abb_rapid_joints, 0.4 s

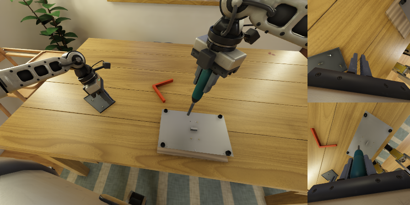R joints 91 19 -80 93 -88 97 113, 438 -23 265, 0 6 -100, -63 -77 -4, 31. L joints 41 67 -54 90 -84 72 -38, 424 332 80, 3 -41 -91, -78 -58 24, 9. Torso joints 423. Base. Head 18 50. Camera 114 24 531, 61 20 -77, 31 -95 0
T_ROB_R: MoveAbsJ [90.6,19.1,-80.3,92.6,-88.0,96.6,112.8], vmax, fine, tool0;
T_ROB_R: g_MoveTo 30.9;
T_ROB_L: MoveAbsJ [40.8,67.1,-53.6,90.1,-83.7,71.8,-38.0], vmax, fine, tool0;
T_ROB_L: g_MoveTo 9.4;
Set_torso [422.9];
Set_base [0.0,0.0,0.0];
Set_head [17.9,50.0];

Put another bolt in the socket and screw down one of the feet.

T_ROB_R: MoveAbsJ [90.3,18.9,-82.0,92.6,-89.1,97.5,107.7], vmax, fine, tool0;
T_ROB_R: g_MoveTo 20.9;
T_ROB_L: MoveAbsJ [42.6,67.8,-58.9,91.8,-103.3,75.3,-3.4], vmax, fine, tool0;
T_ROB_L: g_MoveTo 8.4;
Set_base [0.1,0.1,0.0];
Set_head [17.8,50.0];
